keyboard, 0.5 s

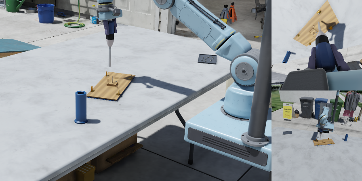R -102 453 1810, 12 99 -12, 70 0 71, 33. Base. Camera 680, 1 37 93, 100 -4 0

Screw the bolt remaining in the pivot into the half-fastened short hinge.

> d24 f5 s56 e14 x33
